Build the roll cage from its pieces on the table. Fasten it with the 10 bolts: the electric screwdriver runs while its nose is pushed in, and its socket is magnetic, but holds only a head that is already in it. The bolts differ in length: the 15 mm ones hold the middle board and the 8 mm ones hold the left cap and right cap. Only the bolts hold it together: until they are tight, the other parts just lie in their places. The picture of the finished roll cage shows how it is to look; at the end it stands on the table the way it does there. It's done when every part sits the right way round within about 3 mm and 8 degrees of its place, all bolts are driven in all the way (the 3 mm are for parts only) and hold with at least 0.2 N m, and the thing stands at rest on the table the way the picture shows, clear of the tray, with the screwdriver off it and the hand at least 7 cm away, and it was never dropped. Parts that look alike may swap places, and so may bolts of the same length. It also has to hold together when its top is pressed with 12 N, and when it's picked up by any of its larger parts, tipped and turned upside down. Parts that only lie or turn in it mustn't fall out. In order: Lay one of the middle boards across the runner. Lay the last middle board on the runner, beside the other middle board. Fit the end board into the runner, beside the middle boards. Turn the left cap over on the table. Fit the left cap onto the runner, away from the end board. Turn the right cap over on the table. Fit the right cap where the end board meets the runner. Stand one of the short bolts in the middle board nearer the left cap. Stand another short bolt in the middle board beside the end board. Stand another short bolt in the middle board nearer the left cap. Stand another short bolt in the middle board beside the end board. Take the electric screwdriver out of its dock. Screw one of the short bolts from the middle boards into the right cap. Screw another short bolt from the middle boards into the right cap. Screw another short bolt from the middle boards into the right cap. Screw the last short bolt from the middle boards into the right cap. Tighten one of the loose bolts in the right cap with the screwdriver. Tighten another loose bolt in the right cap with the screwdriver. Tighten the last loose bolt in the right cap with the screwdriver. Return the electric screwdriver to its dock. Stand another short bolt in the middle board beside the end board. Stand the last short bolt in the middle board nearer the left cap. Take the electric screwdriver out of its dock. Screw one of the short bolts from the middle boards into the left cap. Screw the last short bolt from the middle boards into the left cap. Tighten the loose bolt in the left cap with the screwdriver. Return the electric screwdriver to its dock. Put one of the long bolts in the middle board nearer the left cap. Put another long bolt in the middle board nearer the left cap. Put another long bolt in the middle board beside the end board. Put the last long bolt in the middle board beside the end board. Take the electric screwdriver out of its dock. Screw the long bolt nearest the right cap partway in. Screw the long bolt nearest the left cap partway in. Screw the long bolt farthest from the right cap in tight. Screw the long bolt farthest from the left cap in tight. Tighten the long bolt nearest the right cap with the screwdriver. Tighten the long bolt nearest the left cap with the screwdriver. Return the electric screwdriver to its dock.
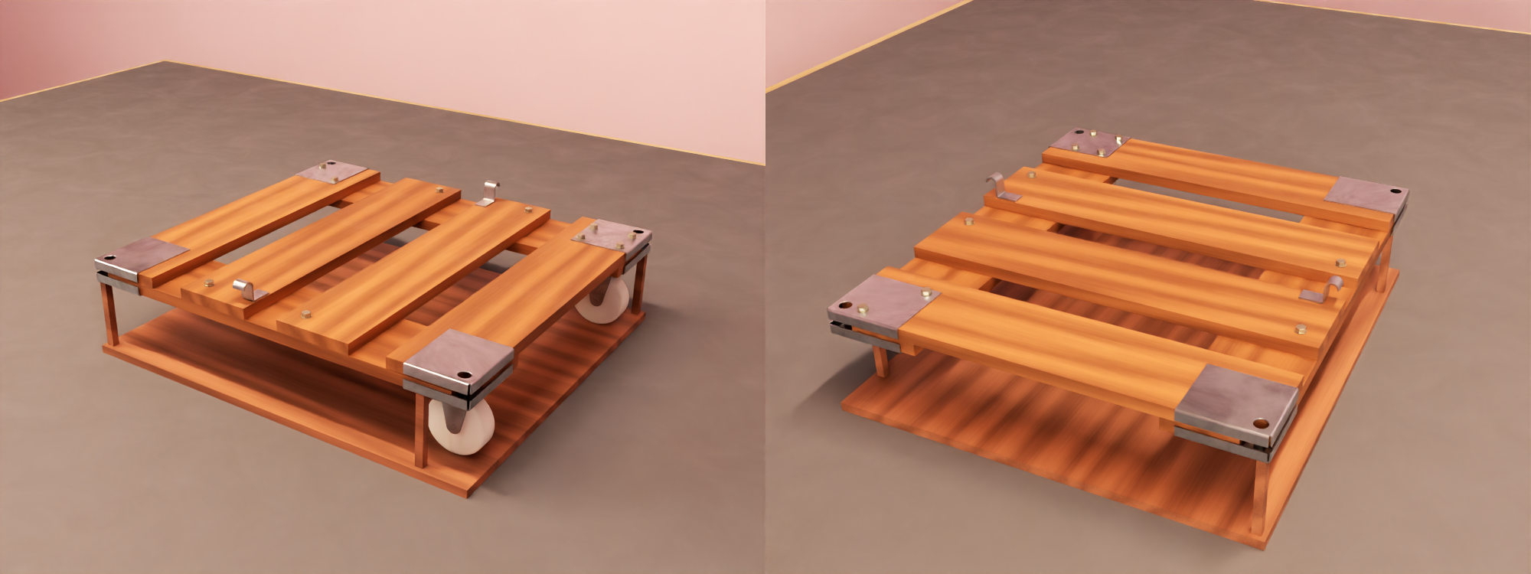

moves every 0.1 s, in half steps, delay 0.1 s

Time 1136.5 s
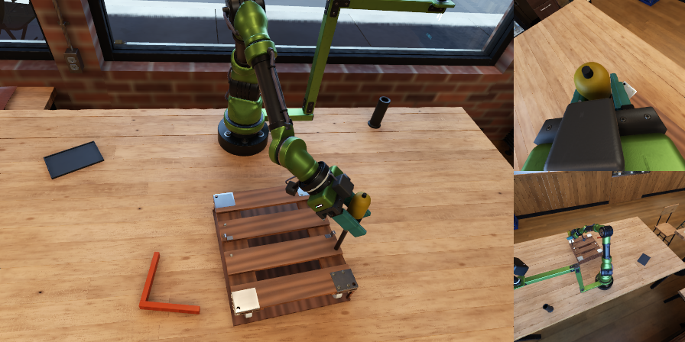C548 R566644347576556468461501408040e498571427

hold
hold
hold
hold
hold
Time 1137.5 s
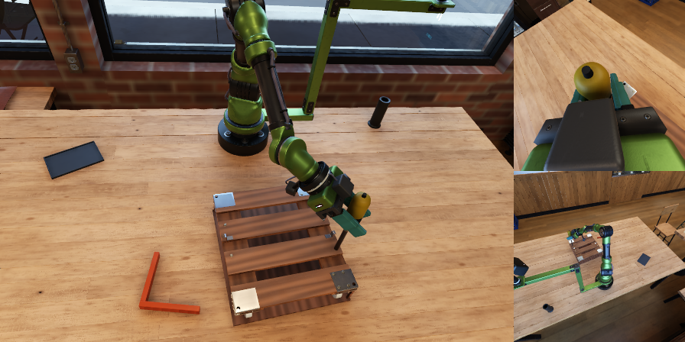C548 R566644346576557468461501408040e498571427

hold
hold
hold
hold
R500506500
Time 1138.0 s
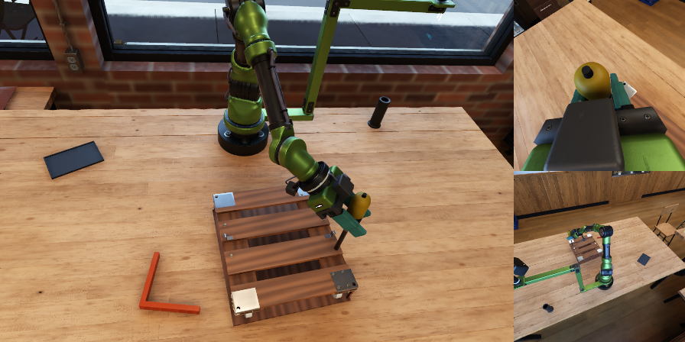C548 R566644346576557468461501408040e498571427

R500508500
R500508500
R500508500
R500510500
hold
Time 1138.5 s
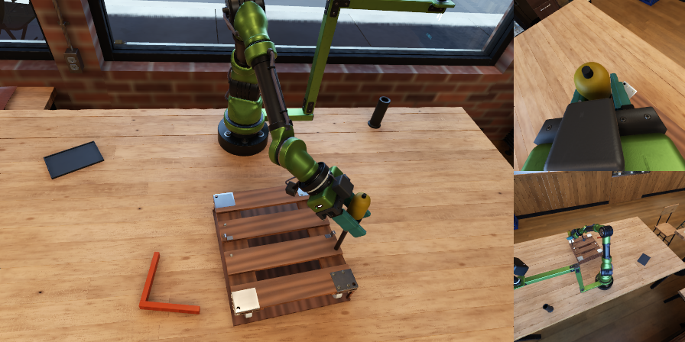C548 R566644346576557468461501408040e498571426

hold
hold
hold
hold
hold
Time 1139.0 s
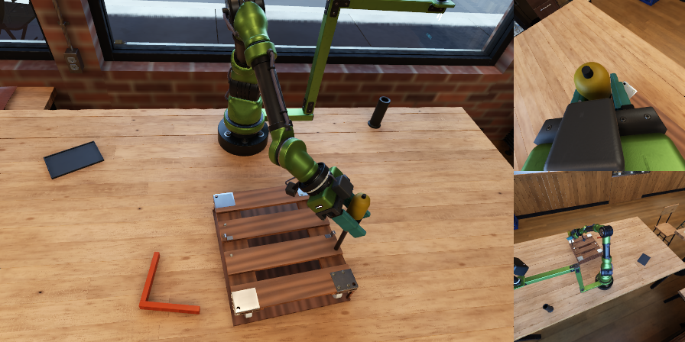C548 R566645346576557468461501408040e498571426

hold
R500508500
hold
hold
hold
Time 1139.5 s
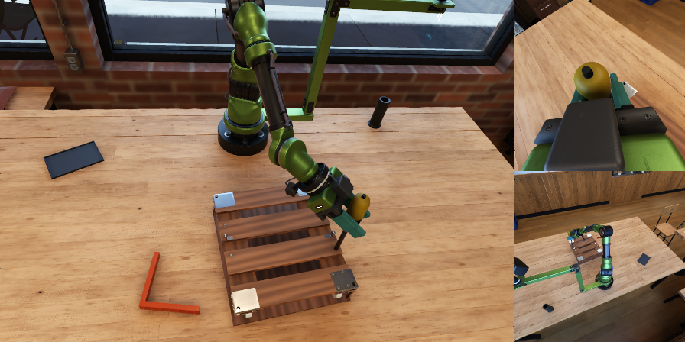C548 R566645346576557468461501408040e498571426

hold
hold
hold
hold
hold
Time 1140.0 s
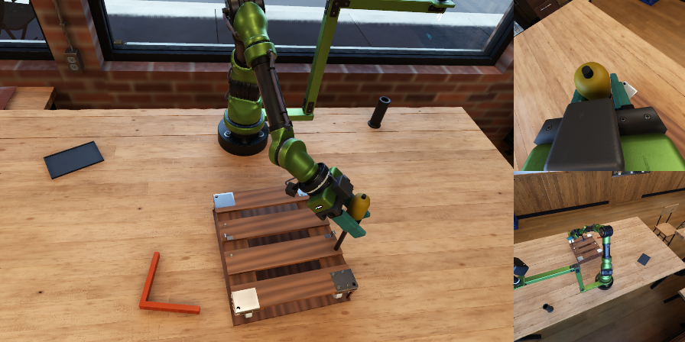C548 R566645346576557468461501408040e498571426

R500508500
hold
hold
hold
R500508500
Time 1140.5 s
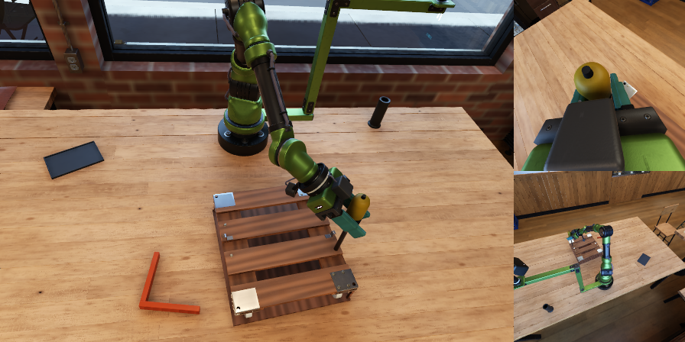C548 R566645346576557468461501408040e498571426

hold
hold
R500508500
hold
hold
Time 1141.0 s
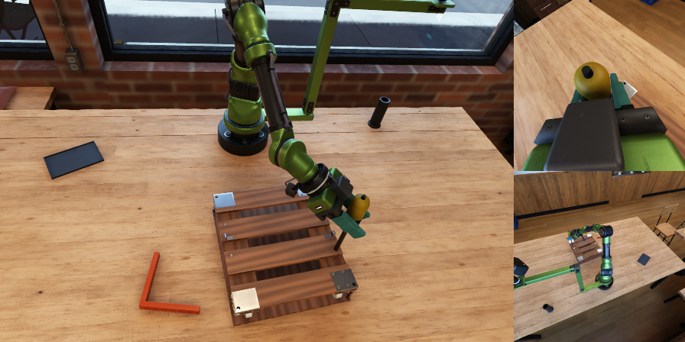C548 R566645346576557468461501408040e498571426

hold
R500508500
hold
hold
hold
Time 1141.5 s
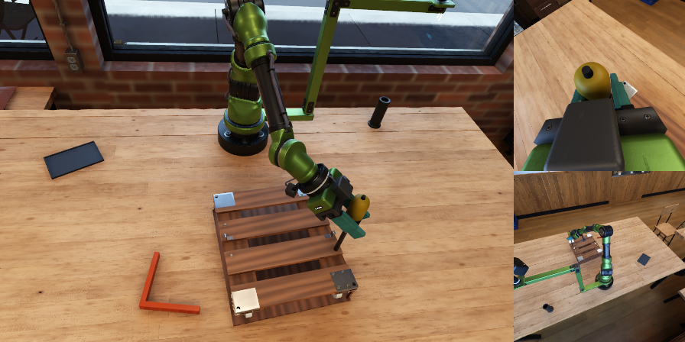C548 R566646346576557468461501408040e498571426

R500508500
hold
hold
hold
hold
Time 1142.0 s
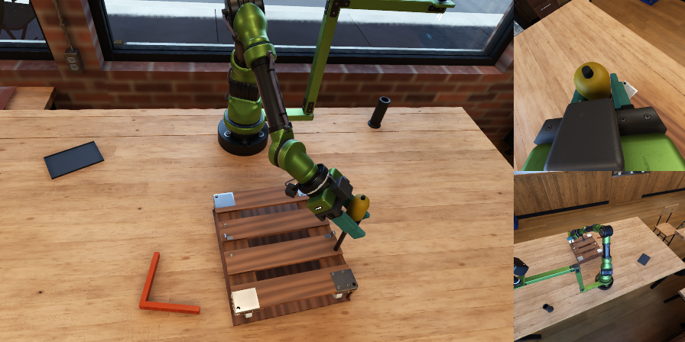C548 R566646346576557468461501408040e498571426

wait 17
R500504502
R500502502500498500500
R500500502500494500500
R500498502500492500500
R500496502500492500500
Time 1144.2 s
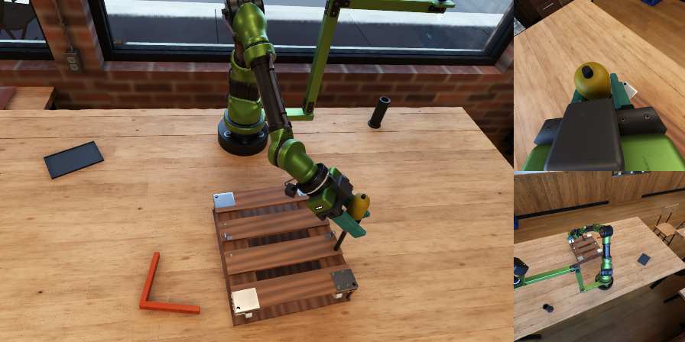C548 R566645347577556470464501407040e498571426

R500494502
R500492502
R500488502
hold
hold
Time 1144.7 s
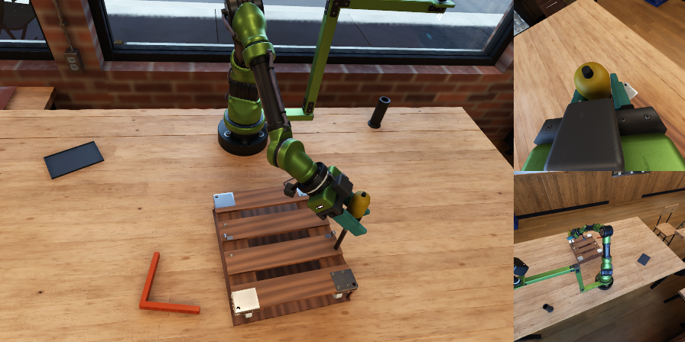C548 R566643347578556472466501406040e498571426

hold
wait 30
R499494504
R497486512
R495474523500502500500
R491466541500504500500
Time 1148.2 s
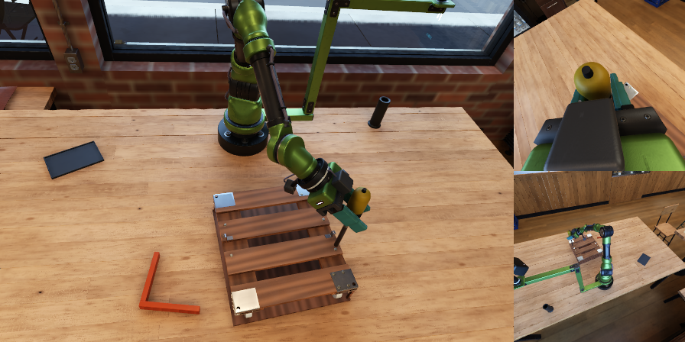C548 R566641349578556472466501406040e498571427

R488468553500504500500
R486486560500504500500
R487502558500504500500
R486514550500504500500
R490518537
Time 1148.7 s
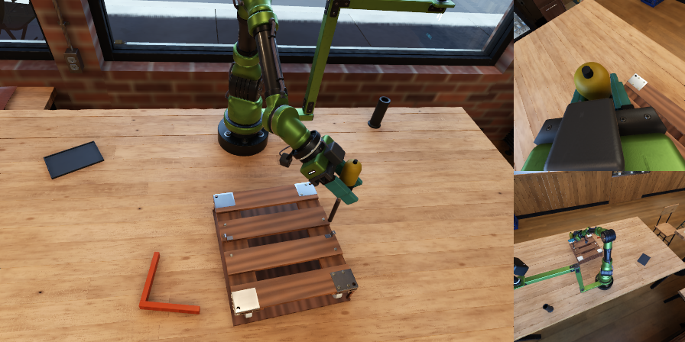C548 R563637363577556468462500408040e501565444

R494514519502502500500
R499508506
hold
hold
hold
hold
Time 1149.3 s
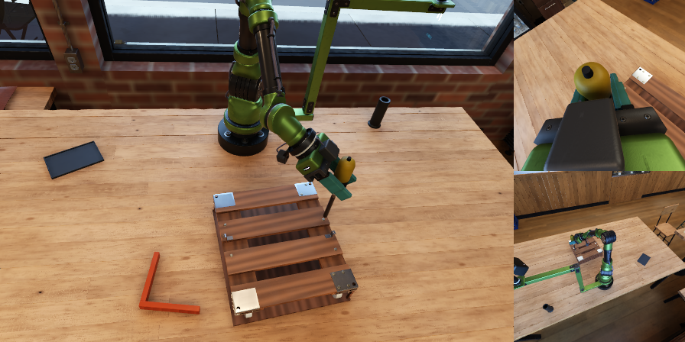C548 R562640367576556468461501408040e502564448

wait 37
R498502500
R498508502
R498510502
R500508500
R500506500
R500506500
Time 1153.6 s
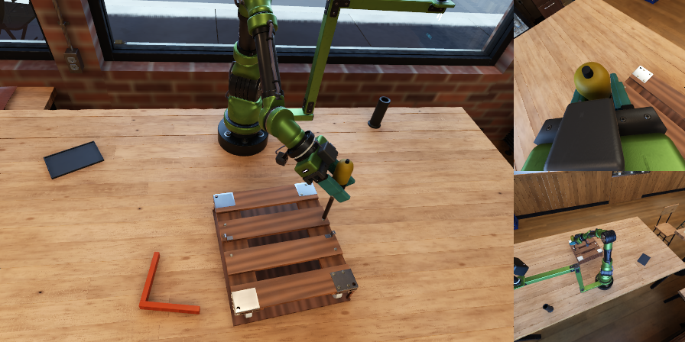C548 R561642367576556468461501408040e501564446

R500506500
R500506500
R500506500
hold
R500504500
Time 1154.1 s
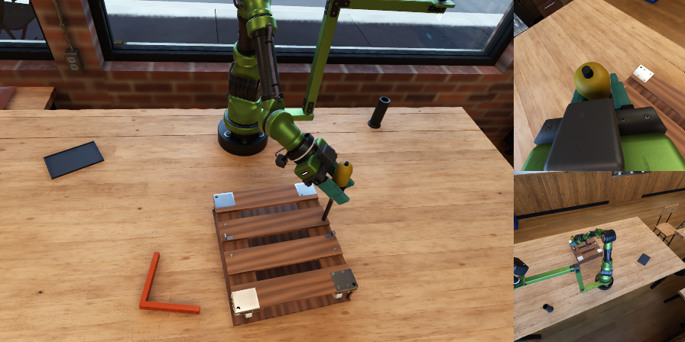C548 R561644367576556468461501408040e501564445

R500506502
hold
hold
hold
hold
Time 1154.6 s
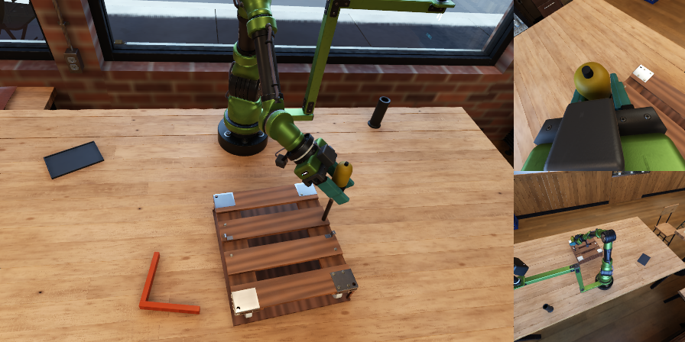C548 R561644367576556468461501408040e501564445

hold
hold
hold
hold
hold
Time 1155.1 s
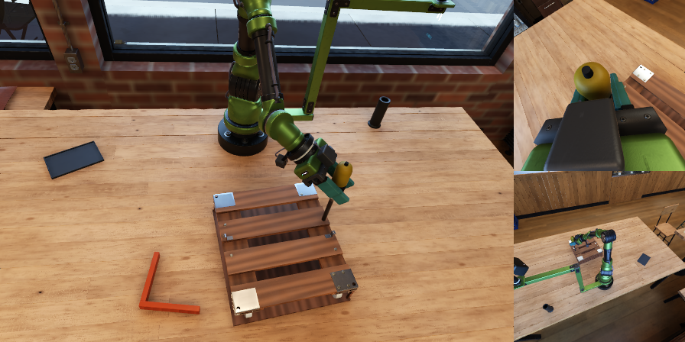C548 R561644367576556468461501408040e501564445

hold
hold
hold
hold
hold
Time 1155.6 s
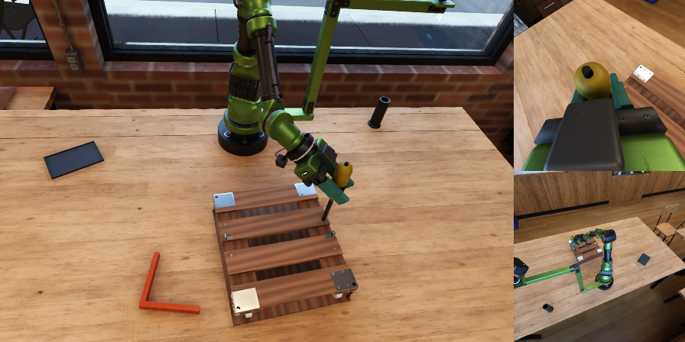C548 R561644367576556468461501408040e501564445

hold
hold
hold
hold
hold
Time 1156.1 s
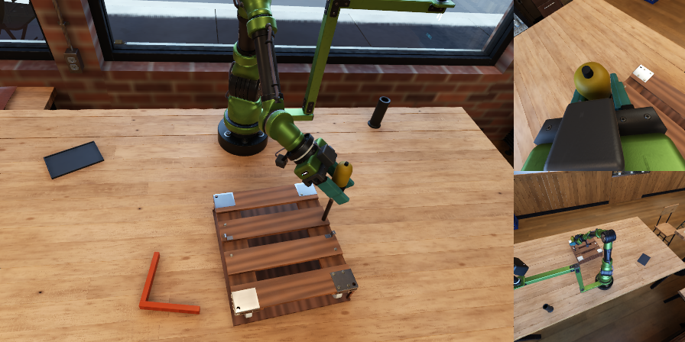C548 R561644367576556468461501408040e501564445

hold
R500506500
R500508500
R500508500
R500508502
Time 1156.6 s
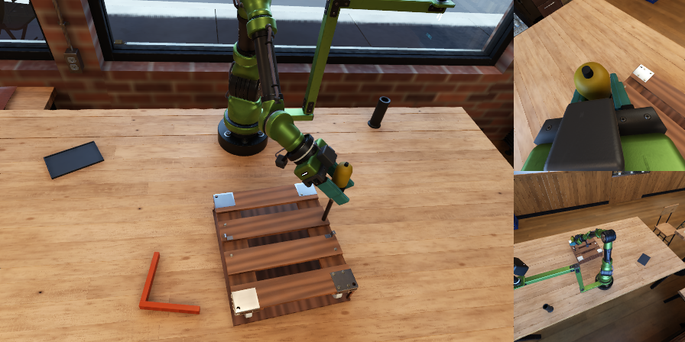C548 R561644367576556468461501408040e501564445

R500508502
hold
hold
R500508500
hold
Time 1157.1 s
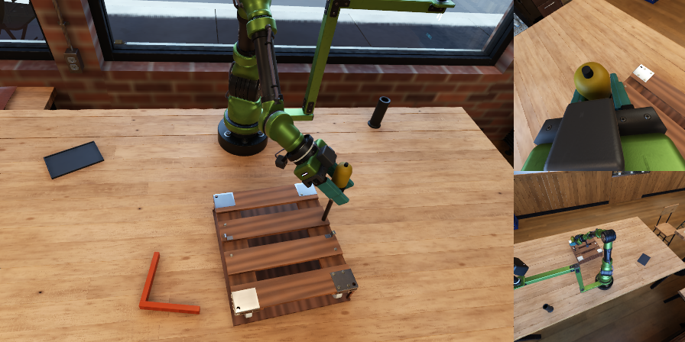C548 R561645367576556468461501408040e501564444

R500506500
hold
hold
hold
R500508500
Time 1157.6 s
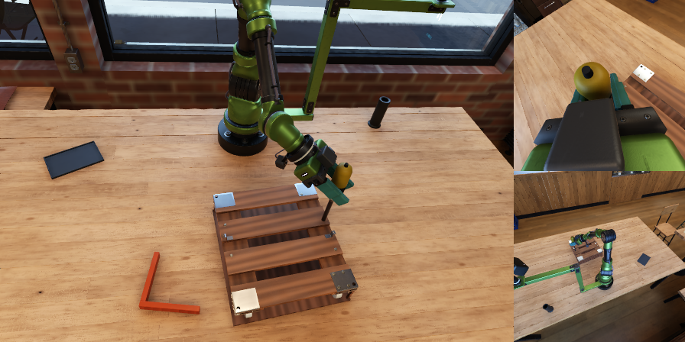C548 R561645367576556468461501408040e501564444

hold
hold
hold
hold
hold
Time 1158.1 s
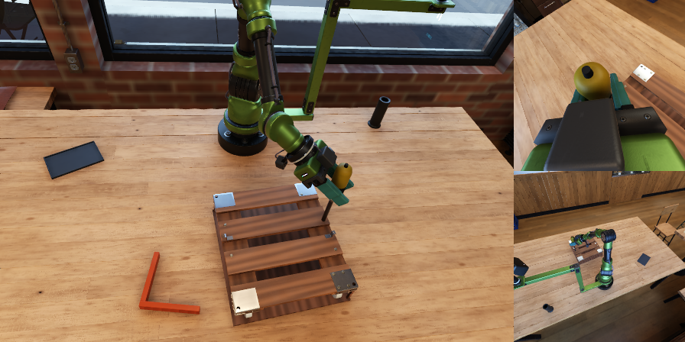C548 R561645367576556468461501408040e501565444

hold
hold
R500508500
hold
hold
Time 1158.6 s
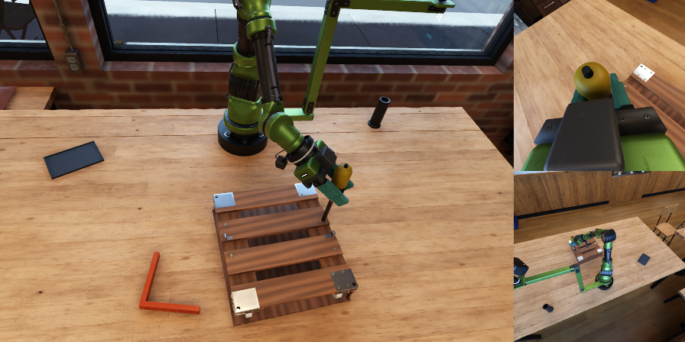C548 R561645367576556468461501408040e501565444

hold
hold
hold
hold
R500508500
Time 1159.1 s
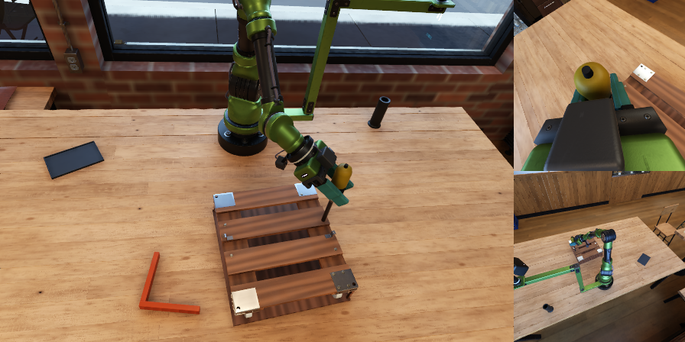C548 R561645367576556468461501408040e501565444

hold
hold
hold
hold
R500508502
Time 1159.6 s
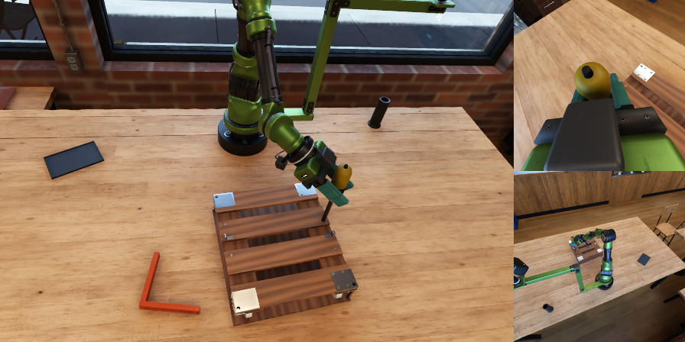C548 R561646367576557468461501408040e501565444

hold
R498506500500502500500
hold
hold
hold
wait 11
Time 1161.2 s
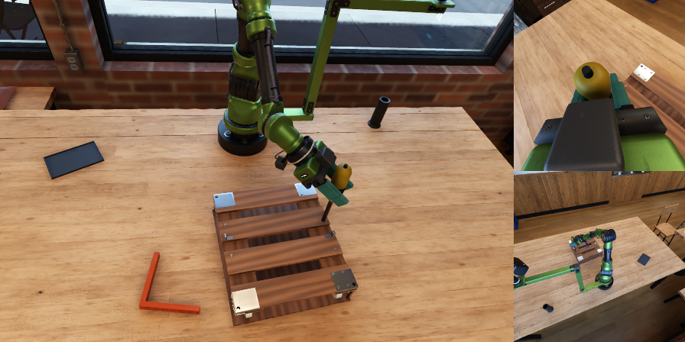C548 R561646367576556468461501408040e500565444

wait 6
R500504502
R500500502500498502500
R500498502500494502500
R500498502500492500500
R500498502500492500500
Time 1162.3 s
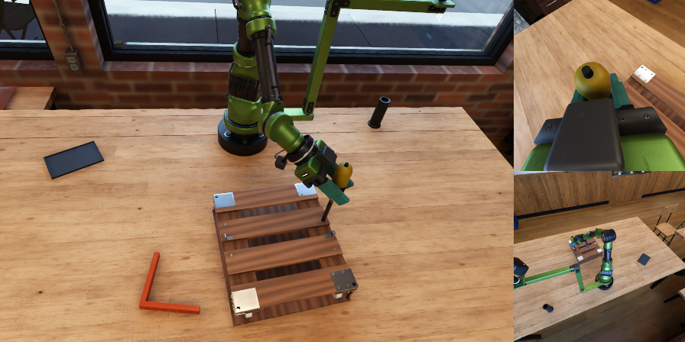C548 R562645367577556470463500407040e501565444

R500494500
R500492500
R500488500
R500492500500498500500
hold
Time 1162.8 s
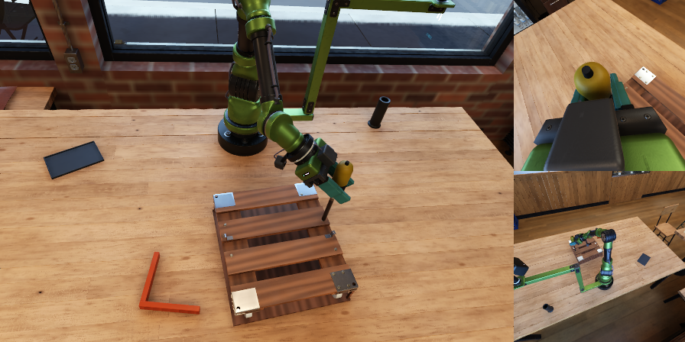C548 R562643367578556472466500406040e500565444

R500498500500500500500
R500498500
hold
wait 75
R500496498
R500486490500498500500
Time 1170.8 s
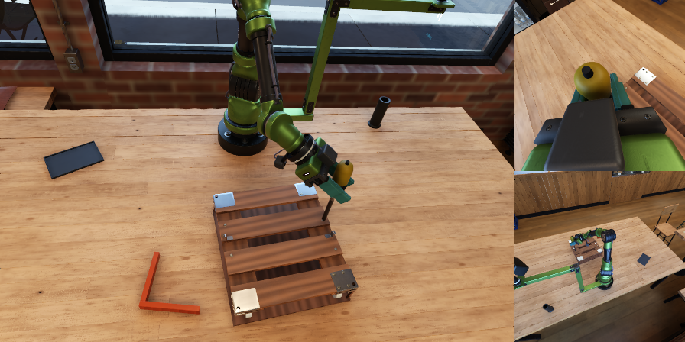C548 R562643367578557472466500406040e500565444

R501474476500496500500
R504464456500494500500
R506462438500492500500
R507472424500490500500
R509484418500490500500
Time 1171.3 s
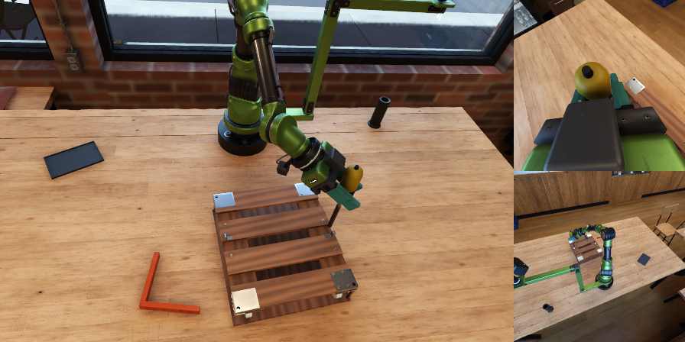C548 R563636356579557477472500404040e499566438

R509494414500490498500
R507500413498490498500
R505506415498490500500
R503512423498490500500
R502520437498492500500
